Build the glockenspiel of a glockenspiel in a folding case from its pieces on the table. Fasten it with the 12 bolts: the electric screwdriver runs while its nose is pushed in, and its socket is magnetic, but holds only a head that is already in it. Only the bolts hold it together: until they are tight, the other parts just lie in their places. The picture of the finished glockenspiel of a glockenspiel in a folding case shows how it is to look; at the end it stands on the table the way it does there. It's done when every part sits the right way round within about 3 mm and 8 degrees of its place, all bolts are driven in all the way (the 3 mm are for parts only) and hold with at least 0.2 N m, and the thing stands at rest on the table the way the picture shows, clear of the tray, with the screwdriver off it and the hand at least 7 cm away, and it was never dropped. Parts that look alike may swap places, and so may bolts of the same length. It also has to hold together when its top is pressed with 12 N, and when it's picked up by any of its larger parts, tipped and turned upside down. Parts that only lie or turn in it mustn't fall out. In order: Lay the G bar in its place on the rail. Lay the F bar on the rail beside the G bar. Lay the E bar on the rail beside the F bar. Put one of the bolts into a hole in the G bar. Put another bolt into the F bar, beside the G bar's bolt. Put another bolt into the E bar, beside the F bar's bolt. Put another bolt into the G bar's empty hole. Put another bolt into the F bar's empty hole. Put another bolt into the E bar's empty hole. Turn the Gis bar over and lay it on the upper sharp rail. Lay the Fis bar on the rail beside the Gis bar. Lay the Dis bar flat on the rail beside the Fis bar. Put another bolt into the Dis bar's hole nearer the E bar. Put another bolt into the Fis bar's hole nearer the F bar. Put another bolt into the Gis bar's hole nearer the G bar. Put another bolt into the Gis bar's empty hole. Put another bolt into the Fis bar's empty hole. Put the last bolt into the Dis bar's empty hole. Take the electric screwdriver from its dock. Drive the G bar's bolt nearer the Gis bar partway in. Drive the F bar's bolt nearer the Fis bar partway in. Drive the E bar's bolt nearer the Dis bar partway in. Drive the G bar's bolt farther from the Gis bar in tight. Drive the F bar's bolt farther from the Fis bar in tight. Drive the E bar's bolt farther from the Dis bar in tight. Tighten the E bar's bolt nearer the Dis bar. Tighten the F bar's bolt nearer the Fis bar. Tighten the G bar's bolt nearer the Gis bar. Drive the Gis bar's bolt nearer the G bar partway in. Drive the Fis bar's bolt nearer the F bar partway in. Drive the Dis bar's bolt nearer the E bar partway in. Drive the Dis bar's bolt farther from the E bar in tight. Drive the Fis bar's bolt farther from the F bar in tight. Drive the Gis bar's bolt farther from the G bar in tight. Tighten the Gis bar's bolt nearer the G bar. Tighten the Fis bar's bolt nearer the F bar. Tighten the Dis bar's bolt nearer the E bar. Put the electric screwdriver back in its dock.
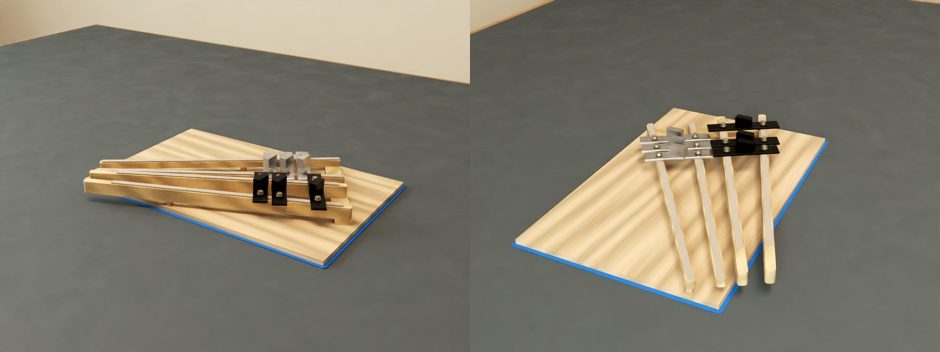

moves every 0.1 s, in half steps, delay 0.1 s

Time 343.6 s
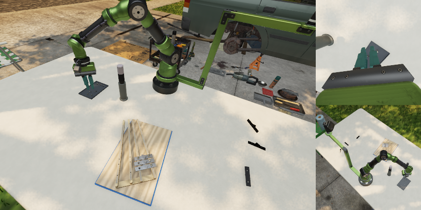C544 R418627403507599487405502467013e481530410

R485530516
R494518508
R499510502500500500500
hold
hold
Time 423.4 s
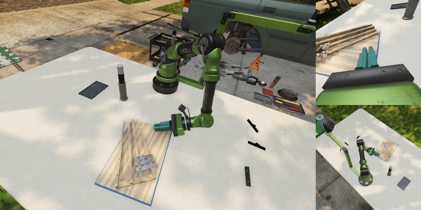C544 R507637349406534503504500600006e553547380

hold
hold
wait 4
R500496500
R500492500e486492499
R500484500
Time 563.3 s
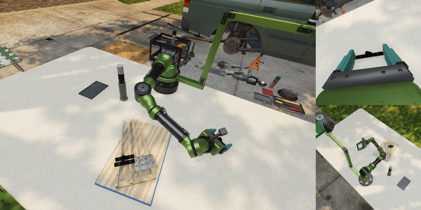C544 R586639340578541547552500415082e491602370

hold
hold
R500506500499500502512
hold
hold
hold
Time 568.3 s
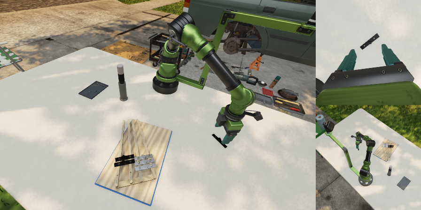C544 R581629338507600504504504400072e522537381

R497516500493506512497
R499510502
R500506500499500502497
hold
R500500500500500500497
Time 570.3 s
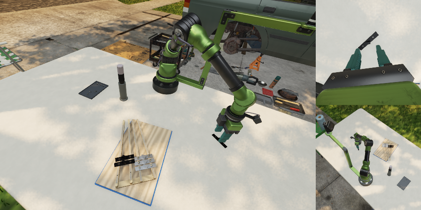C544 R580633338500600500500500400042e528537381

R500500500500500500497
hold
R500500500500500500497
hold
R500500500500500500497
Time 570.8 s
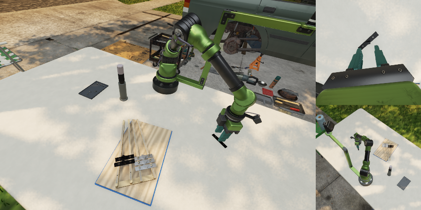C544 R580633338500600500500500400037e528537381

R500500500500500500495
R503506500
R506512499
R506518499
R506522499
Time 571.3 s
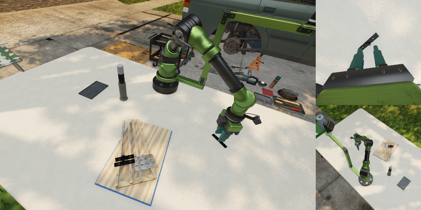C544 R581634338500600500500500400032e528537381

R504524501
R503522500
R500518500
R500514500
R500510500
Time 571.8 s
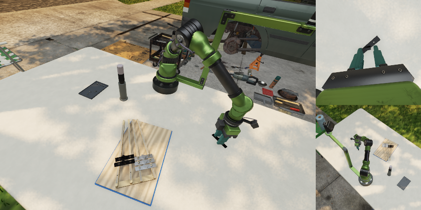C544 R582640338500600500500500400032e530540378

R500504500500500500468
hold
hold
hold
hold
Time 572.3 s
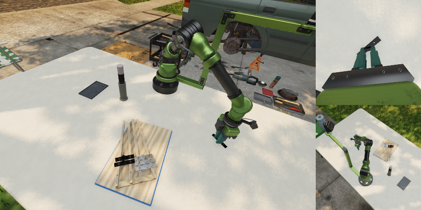C544 R582641338500600500500500400017e530541378

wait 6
Re561470535
hold
hold
hold
hold
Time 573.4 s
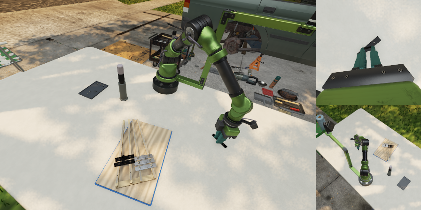C544 R582641338500600500500500400017e538537382

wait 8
R500496500
R500492500
R500488500
R500482500
R498474499
R492470497500496500500
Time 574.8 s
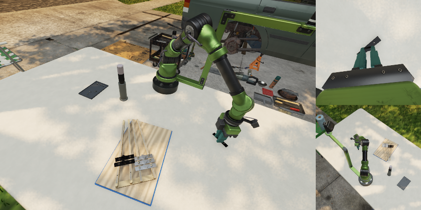C544 R582638338500600500500500400017e537536383

R479464491500490500500
R467458484500486500500
R447456476502480501500
R431456471502472501500
R422462467500468500500
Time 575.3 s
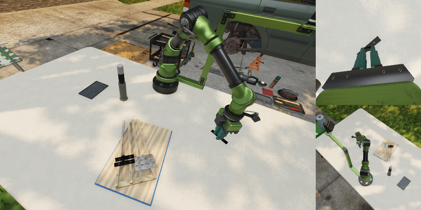C544 R574628335499600500510500401017e532531387

R417470463500466500500
R414482461500464500500
R413490462500462500500e452508493
R410496462500462500500
R408498461500464500500
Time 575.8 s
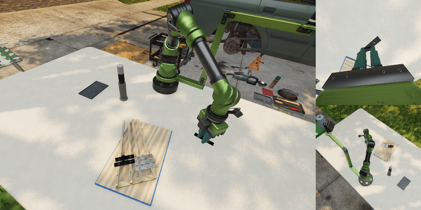C544 R552621325500600500542500409017e519530388

R407500460499464502500
R407502460500464503500
R407500460502466501500
R407500460500468500500
R407500460500468500500
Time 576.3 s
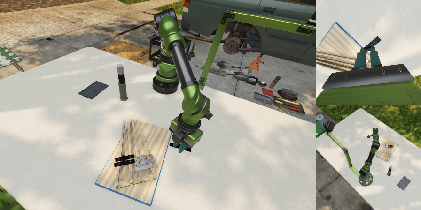C544 R526621314499600501570501428017e508535384

R407502460499468502500
R405504459499470502500
R405508459500472500500
R410512460500474500500
R413518462500474500500
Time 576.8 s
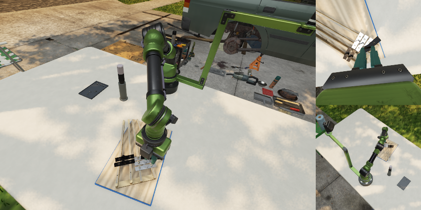C544 R500621303499600501587501451017e499546378

R420522466499476502500
R432524470497480500500
R452524477499486502500
R471526485500492500500
R485524490
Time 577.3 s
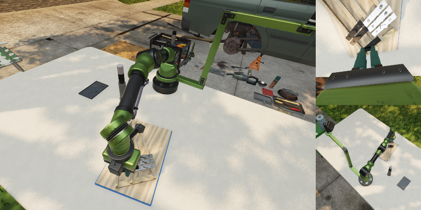C544 R481627295499600500595501468017e496564370

R495520496
R501514498
R500510500
R500506500
hold
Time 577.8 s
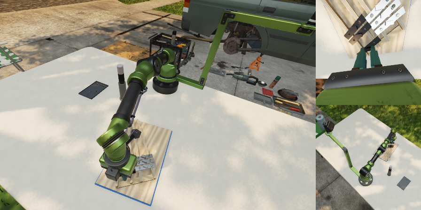C544 R479632294499600500595501470017e496569369

hold
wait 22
R500502500
R500504503
R500506503
R499506502
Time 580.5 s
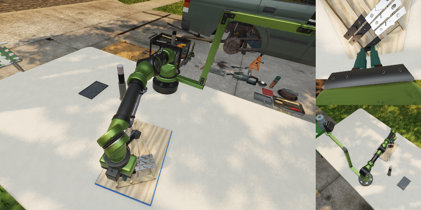C544 R479633294500600500595501470017e496569369

R499508502
R499506502
R500504500
hold
hold
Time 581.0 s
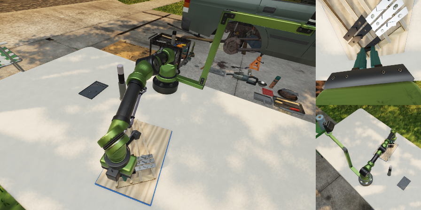C544 R479634294500600500595501470017e495569369

hold
hold
hold
hold
hold
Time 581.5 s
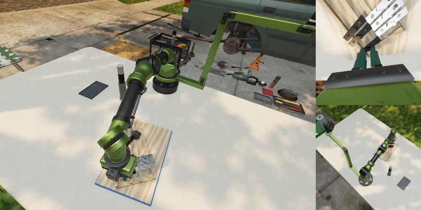C544 R479634294500600500595501470017e496569369

hold
hold
hold
hold
hold
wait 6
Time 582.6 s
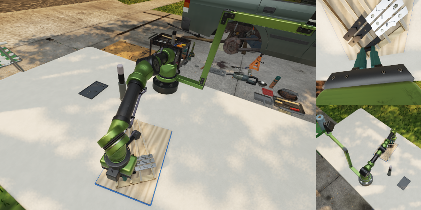C544 R479634294500600500595501470017e496569369

R500502500500500500515
R500502500500500500509
hold
hold
hold
hold
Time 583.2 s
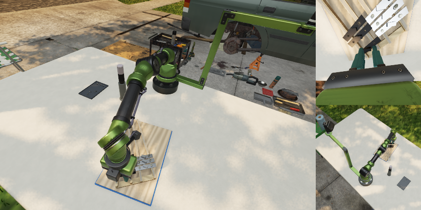C544 R479634294500600500595501470026e496569369

hold
hold
hold
hold
hold
hold
hold
hold
Re508492499
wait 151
R500496500
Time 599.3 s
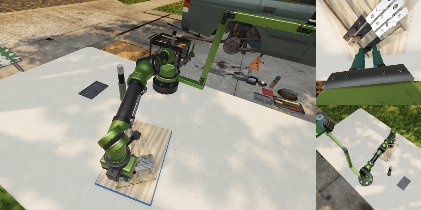C544 R479634294500600500595501470026e496569369

R500492500
R500488500
R500482500
R498478503
R494474511500502500487
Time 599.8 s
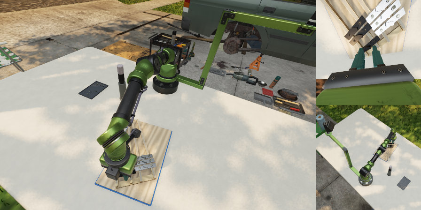C544 R479631294500600500595501470026e496568369

R485474526500504500500e490448523
R476474540500506500500
R467474555500510500500
R459476569500512500500
R455476577500512500500
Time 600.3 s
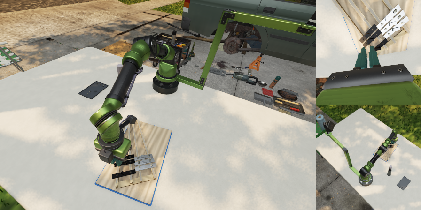C544 R473624304499600500593501464013e492554377

R454476581501514498500
R452478584501516498500
R449478585502516501500
R449480582502516501500e484460559
R451480579501518498500
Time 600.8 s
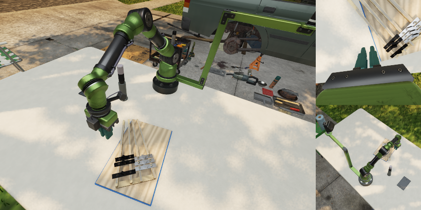C544 R459618327499600500587501451013e486537394

R454480578501518498500
R457480578500518500500
R454482578500518500500
R453482580502518501500
R453480580503518500500
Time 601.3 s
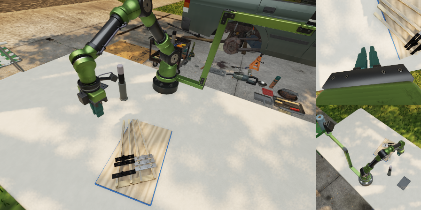C544 R446613348499600500578500437013e485528409

R451480579501520498500
R451484579500522500500
R452486577500520500500
R455490577500520500500
R454492578502522501500
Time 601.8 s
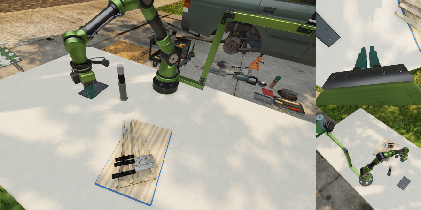C544 R433608370499600500564500424013e486523419

R454496575502520501500
R455500574501520498500
R455504574500520500500
R458508574500520500500
R460520570500518500500e480508525
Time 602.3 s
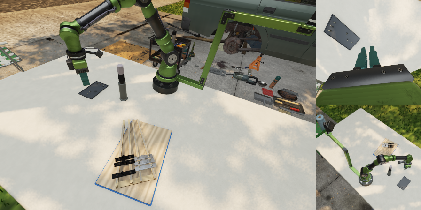C544 R421608391499600500548500412013e484522426

R462534564500516500500
R467550555500514500500
R472564549502514501500
R474570543502512501500
R476568537500510500500e468528495
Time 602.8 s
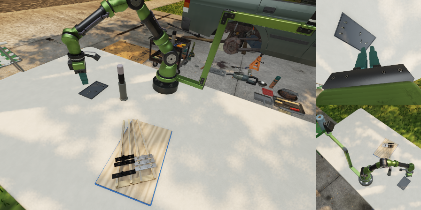C544 R412621406500600501535501406013e477526431

R482558529500508500500
R487546520
R493530512500502500500
R496516505
R499508502
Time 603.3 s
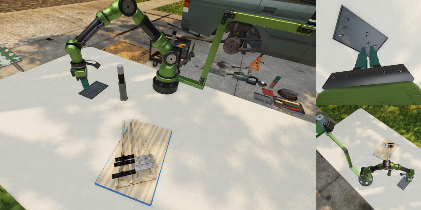C544 R408633412500600501530500405013e470532430

hold
hold
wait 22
R503502500
R509506502
R513512503
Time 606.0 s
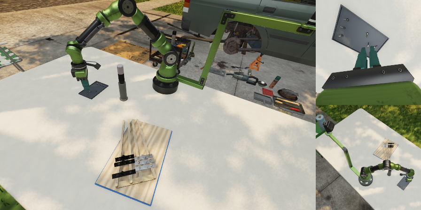C544 R409634412500600501530501405013e469533431

R513516505
R513518505
R510520503
R506518502
R504516501
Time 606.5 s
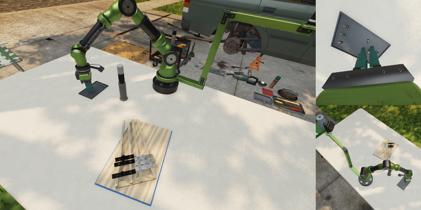C544 R412639413500600500530501405013e470533431

R502512501
hold
R498500499500500500487
hold
R500500500
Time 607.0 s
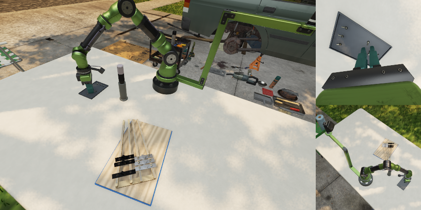C544 R412641414500600501530501405013e469534431

hold
hold
hold
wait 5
Re507498475
hold
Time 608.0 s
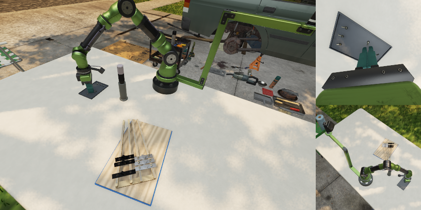C544 R412641414500600500530500405006e469534431

hold
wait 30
R500498500
R500494500
R500488500
R500482500
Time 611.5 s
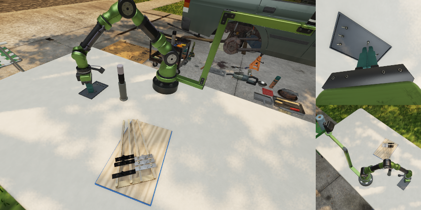C544 R412640414500600501530500405006e470533427

R501474498
R502464497500502500500
R507450495
R509436492500502500500
R511422489500502500500
